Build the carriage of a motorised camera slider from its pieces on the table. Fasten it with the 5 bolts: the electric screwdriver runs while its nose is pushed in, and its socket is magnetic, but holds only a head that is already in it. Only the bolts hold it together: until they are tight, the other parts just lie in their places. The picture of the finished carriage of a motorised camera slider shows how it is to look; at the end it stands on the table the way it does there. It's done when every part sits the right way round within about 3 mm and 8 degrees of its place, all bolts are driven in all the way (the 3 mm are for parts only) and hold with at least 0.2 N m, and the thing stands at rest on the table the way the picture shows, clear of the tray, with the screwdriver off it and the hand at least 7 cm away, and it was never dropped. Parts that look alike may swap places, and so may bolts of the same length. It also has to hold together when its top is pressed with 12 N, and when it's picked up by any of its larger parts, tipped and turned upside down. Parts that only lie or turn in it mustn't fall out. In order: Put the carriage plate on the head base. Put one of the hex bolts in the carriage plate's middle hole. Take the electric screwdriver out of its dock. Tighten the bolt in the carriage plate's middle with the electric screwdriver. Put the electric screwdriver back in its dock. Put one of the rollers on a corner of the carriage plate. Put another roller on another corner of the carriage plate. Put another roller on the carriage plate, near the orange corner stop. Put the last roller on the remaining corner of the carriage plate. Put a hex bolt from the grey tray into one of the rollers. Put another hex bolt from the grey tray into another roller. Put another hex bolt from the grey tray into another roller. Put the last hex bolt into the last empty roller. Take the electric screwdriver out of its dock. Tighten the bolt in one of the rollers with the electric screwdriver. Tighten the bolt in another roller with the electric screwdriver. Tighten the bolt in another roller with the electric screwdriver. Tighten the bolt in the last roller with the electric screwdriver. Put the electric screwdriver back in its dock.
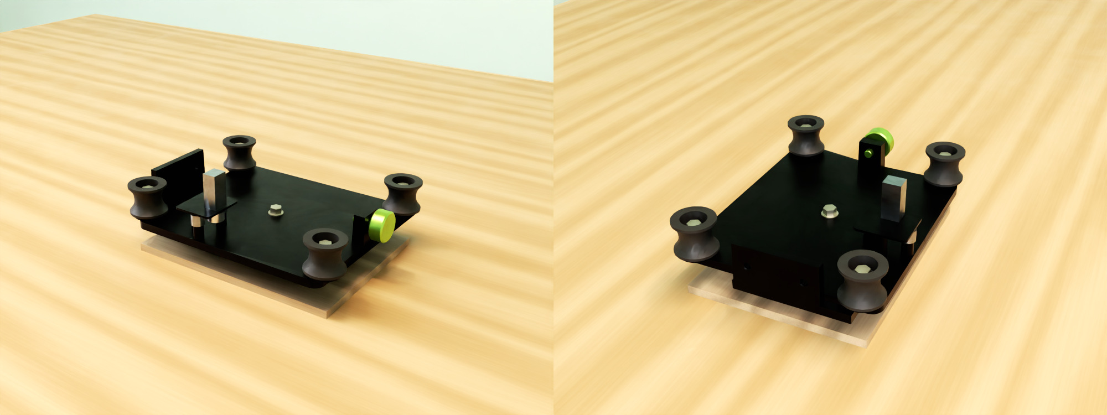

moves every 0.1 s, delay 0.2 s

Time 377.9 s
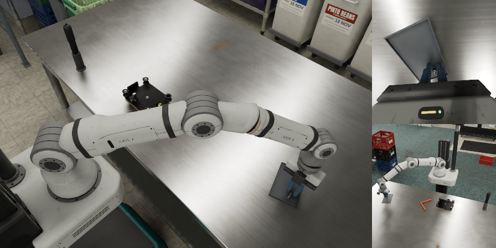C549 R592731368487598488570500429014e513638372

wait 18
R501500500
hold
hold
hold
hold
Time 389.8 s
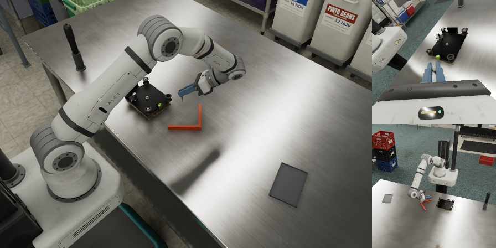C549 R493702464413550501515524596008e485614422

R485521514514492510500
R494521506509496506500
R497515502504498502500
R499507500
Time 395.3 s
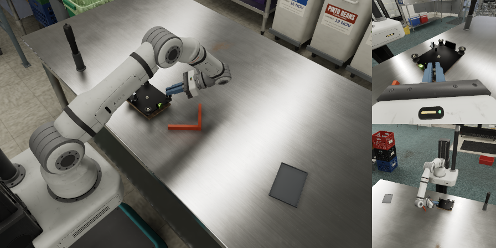C549 R484714474407537497498501600008e487629431

R500501500
R499501501
hold
R498501500
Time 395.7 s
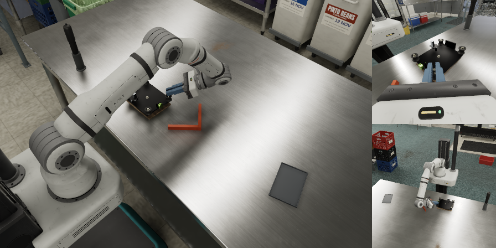C549 R484714474407536497498501600008e487629431

hold
R499501498
R500501498
R501500499
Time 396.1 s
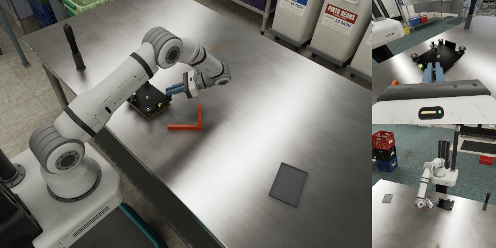C549 R483714474407537498498501600008e487629431

R502500501
R501500501
hold
R499500500
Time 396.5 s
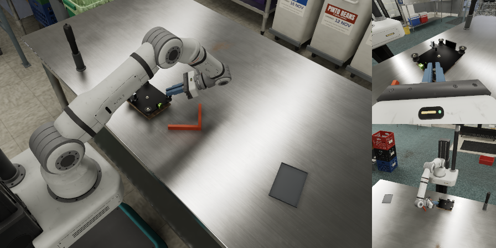C549 R484714474407537497498501600008e487629431

R499501500
R499502500
R500502500
R500503500
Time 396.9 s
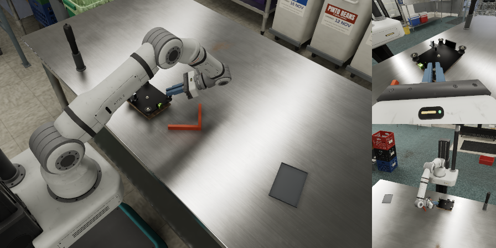C549 R484714474407537497498501600008e487630431

R500503500
hold
R500501500
R500502500
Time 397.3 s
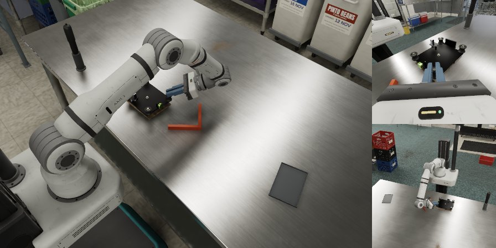C549 R484716474407537497498501600008e488630431

hold
R500502500
R500503500
R500504500
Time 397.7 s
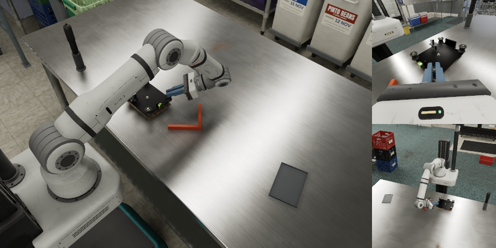C549 R484716474407536497498501600008e488631431

R500500500
hold
hold
hold
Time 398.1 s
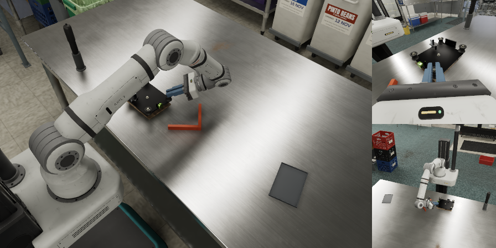C549 R484716475407536498498501600008e488631431

hold
hold
hold
hold
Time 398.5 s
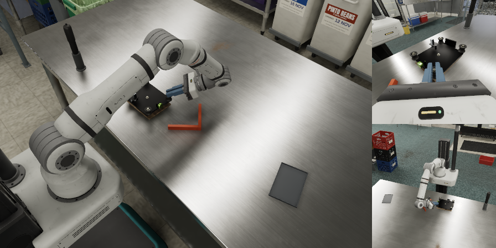C549 R484716474407537497498501600008e488631431

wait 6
R499501500
hold
R499501499
hold
R499501499
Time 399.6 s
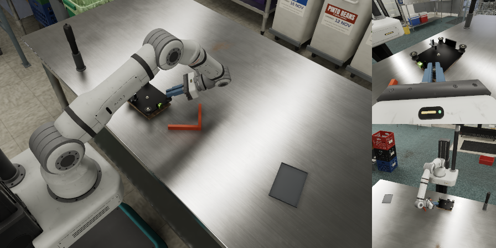C549 R484716474407537497498501600008e488631431

R499501499
hold
hold
hold
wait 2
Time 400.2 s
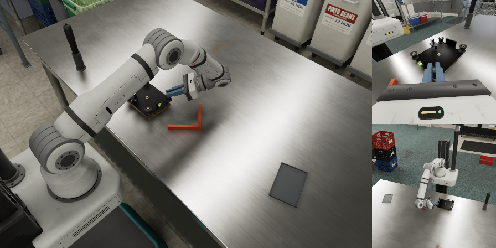C549 R484716474407537498498501600008e488630431

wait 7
R499500500
hold
hold
hold
hold
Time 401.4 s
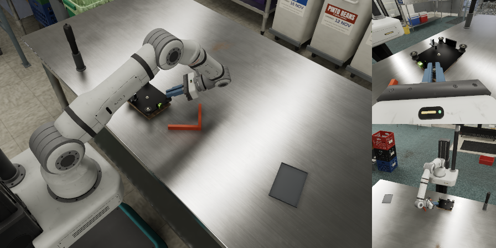C549 R484716474407537497498501600008e488630431

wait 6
R500500500
hold
hold
hold
hold
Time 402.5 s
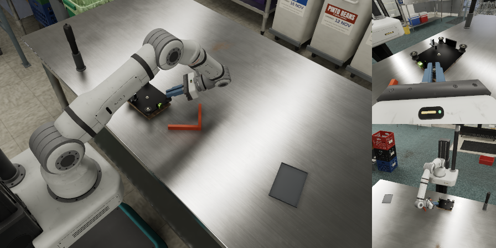C549 R484716474407537497498501600008e488631431

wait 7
R500500500500500500514
R500500500500500500503
hold
R501499500
R501498500
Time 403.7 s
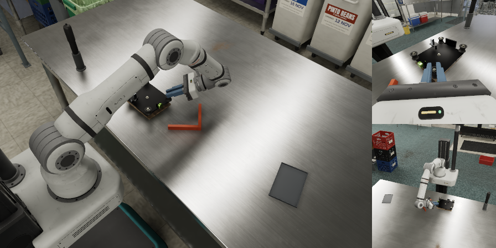C549 R484716474407537497498501600016e488631431

R500497500
R500498500500500500507
hold
R500499500
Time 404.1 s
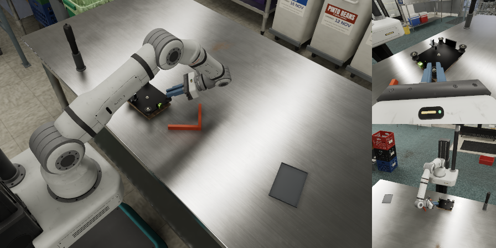C549 R484715474407537497498501600011e488630431

hold
hold
hold
hold
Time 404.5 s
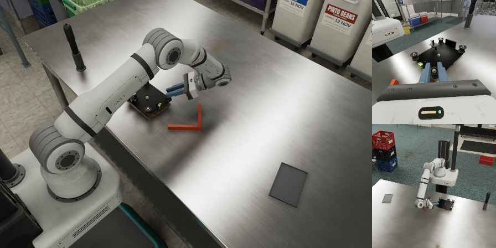C549 R484715474407537497498501600018e488630431

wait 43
R500499499500500500538
R499491499500498499500
R498481500501496497500
R489472505502492493500
R479469512503487490500
R469473518504485489500
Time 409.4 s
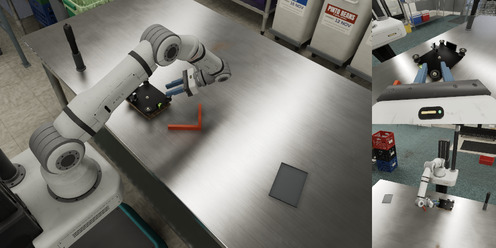C549 R483710474408539494494500600039e486627431

R463479521505485490500
R460482523505486490500
R459483524505486490500
R458482524506486490500
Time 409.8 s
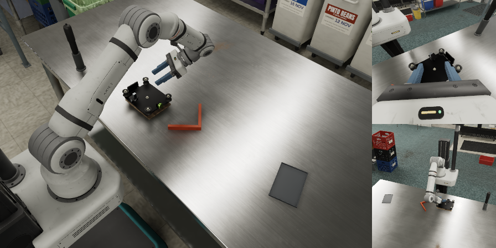C549 R468699484420556477470497595056e469612437

R458482524506487490500
R459482524507487490500
R460482524507487491500
R460482523507486491500
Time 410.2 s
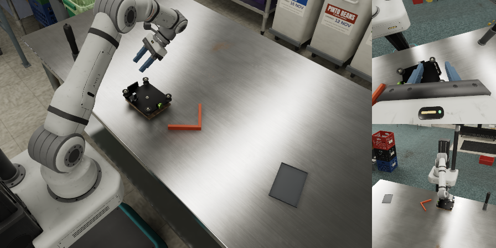C549 R453692493433567469454495589056e457606440

R458482522508486491500
R456482523508486492500
R456483524508487492500
R457485524509487492500
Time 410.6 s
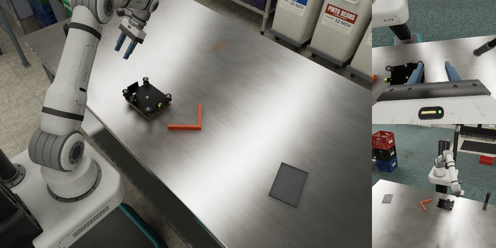C549 R433684504452580464434494575056e438600443

R459484524510487492500
R459483523510487493500
R459483524509487493500
R459482524510486493500
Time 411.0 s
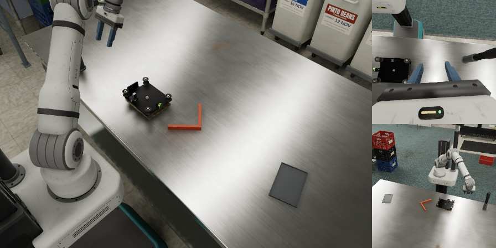C549 R418678513467588467422494562056e428599444

R459481525510486493500
R459481525511487494500
R458482526511487494500
R457483525511487494500
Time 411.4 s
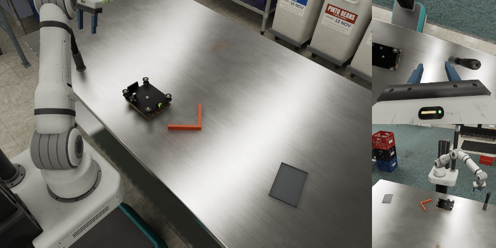C549 R399670525484596476409495542056e413602447

R456484524512486495500
R461495522513486495500
R469507518513486495500
R482516511510489497500
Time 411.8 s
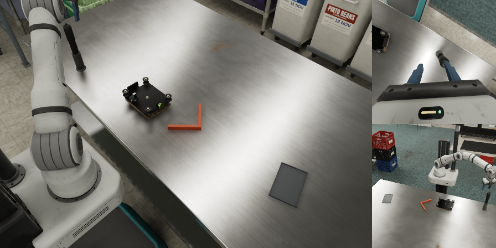C549 R383664535494599489403497525056e404606450

R493516504506494499500
R500510500
hold
R500500500500500500500
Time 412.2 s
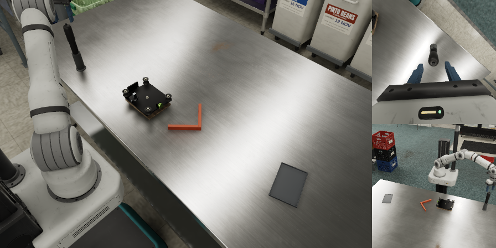C549 R377670539500600500401500512056e398606449

hold
R500500500
hold
hold
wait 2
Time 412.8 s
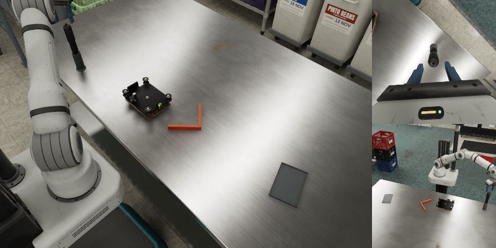C549 R377670539500600500401500512056e398606448

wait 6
R500502500
R500512501
R500523501
R500532501
R499535501
R499534501
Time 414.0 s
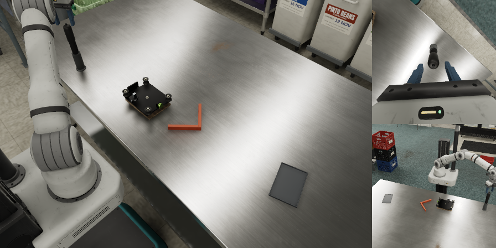C549 R377675539500600500401500512056e398607449

R500528500
R501521499
R501514499
R500507500
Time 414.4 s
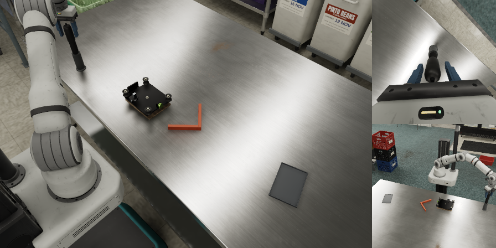C549 R377689539500600500401500512056e397610451

hold
R500500500500500500460
R500500500500500500460
R500500500500500500460
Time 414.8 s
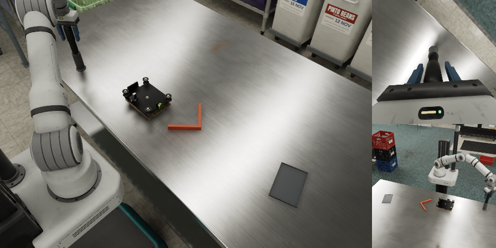C549 R377693539500600500401500512056e397610452

R500499500500500500460
R500499499500500500460
R500500500500500500465
hold
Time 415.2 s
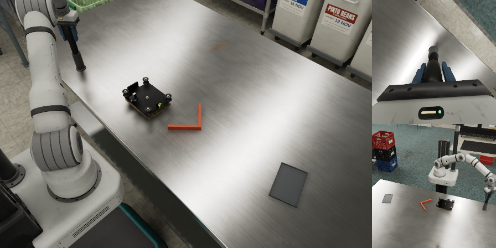C549 R377693539500600500401500512035e397610452

hold
hold
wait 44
R499493500
R499483499
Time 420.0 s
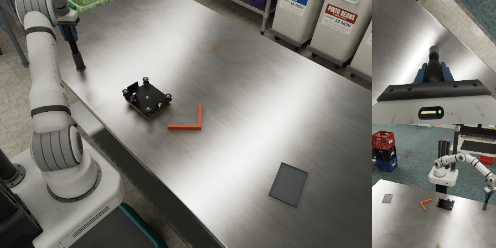C549 R377693539501600500401501512034e397611452

R499471499
R500465500
R500464500
R500465500
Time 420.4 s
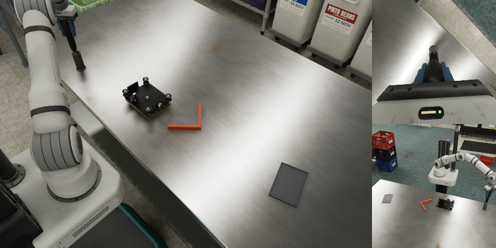C549 R377683539500600500401500512034e398608450

R500464499
R501464498500501500500
R511468494500504500500
R527474487500508500500
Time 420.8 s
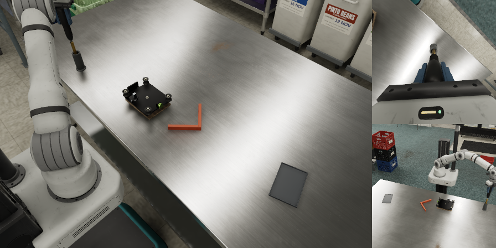C549 R377669539500600500401500512034e398606448

R541484482500509500500
R548493479500509500500
R550499478500508500500
R551501478500508500500
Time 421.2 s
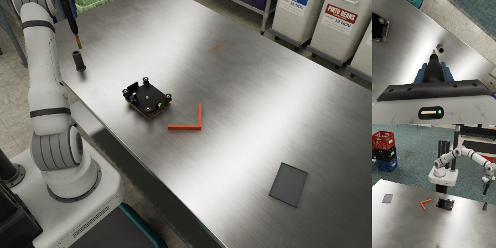C549 R389662533499600500403499522034e403598443

R551501477500508499500
R550502477500508499500
R550501477500508500500
R551499478500509500500
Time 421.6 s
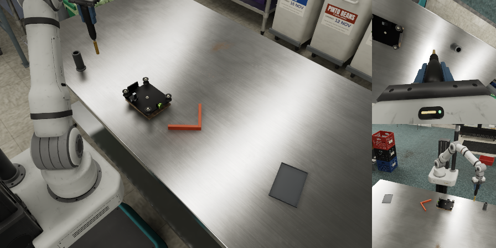C549 R410663524500600501406500534034e413587433

R551499479499509500500
R550499479499508499500
R550501479500508499500
R550501479500508500500
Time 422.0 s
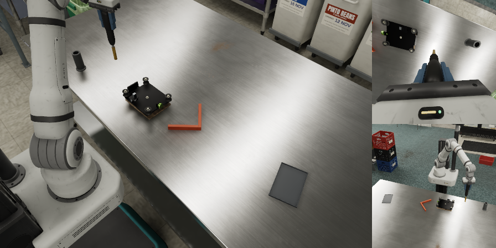C549 R431663514499600500411499545034e421581425

R546501481500508500500
R541500483500507500500
R532499486500505499500
R523498490500504499500
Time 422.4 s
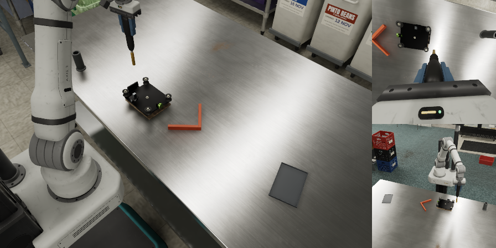C549 R453664505500600500417499556034e430578419

R513498495
R506498498500501500500
hold
hold
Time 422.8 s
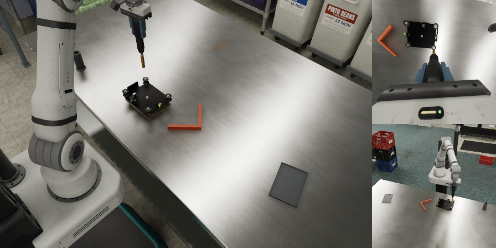C549 R460664502500600500419500559034e432578417

R499499500
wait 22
R500501500
R500506500
R500514500
